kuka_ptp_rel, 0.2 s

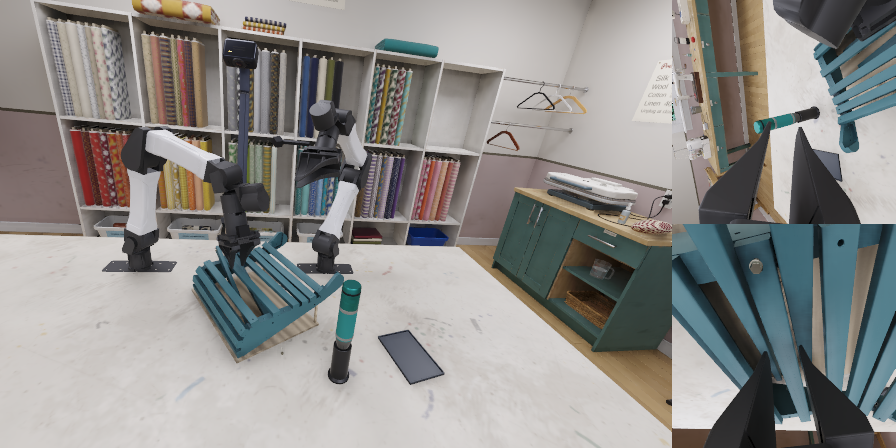R joints 64 12 94 58 99 32, 219 20 108, 26 17 -95, -52 86 1, 28. L joints 37 -39 90 77 106 99, 230 178 359, 76 -24 -60, -56 23 -80, 24. Camera 990 135 556, -91 18 -37, 15 98 11

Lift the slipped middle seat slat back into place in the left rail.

R: PTP_REL {A1 0.00, A2 0.77, A3 0.00, A4 0.00, A5 0.00, A6 0.00}
